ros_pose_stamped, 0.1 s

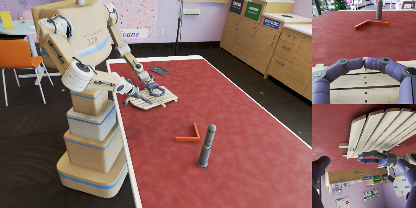R 392 -58 107, 24 72 -65, -87 45 18, 110, tips 0 -64 146, 0 63 147. L 473 77 51, 72 -67 -15, -68 -73 0, 1, tips 0 9 130, 0 -8 131. Base. Camera 693 -1058 758, -18 81 -56, 97 25 6
right_pose: {position: {x: 0.3919, y: -0.0581, z: 0.1065}, orientation: {x: -0.438, y: 0.795, z: 0.286, w: 0.308}}
right_gripper: {position: 0.1099}
right_thumb: {thumb_x: 0.0000, thumb_y: -0.0636, thumb_z: 0.1461}
right_index: {index_x: 0.0000, index_y: 0.0629, index_z: 0.1466}
left_pose: {position: {x: 0.4728, y: 0.0771, z: 0.0507}, orientation: {x: 0.707, y: -0.277, z: 0.605, w: 0.238}}
left_gripper: {position: 0.0009}
left_thumb: {thumb_x: 0.0000, thumb_y: 0.0094, thumb_z: 0.1301}
left_index: {index_x: 0.0000, index_y: -0.0081, index_z: 0.1308}
base: {forward: 0.0000, left: 0.0000, turn_left: 0.000}

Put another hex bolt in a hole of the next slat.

right_thumb: {thumb_x: 0.0000, thumb_y: -0.0640, thumb_z: 0.1459}
right_index: {index_x: 0.0000, index_y: 0.0626, index_z: 0.1465}
left_pose: {position: {x: 0.4727, y: 0.0774, z: 0.0401}, orientation: {x: 0.709, y: -0.276, z: 0.603, w: 0.240}}
left_gripper: {position: 0.0000}
left_thumb: {thumb_x: 0.0000, thumb_y: 0.0052, thumb_z: 0.1281}
left_index: {index_x: 0.0000, index_y: -0.0002, index_z: 0.1260}
base: {forward: -0.0001, left: 0.0002, turn_left: 0.000}
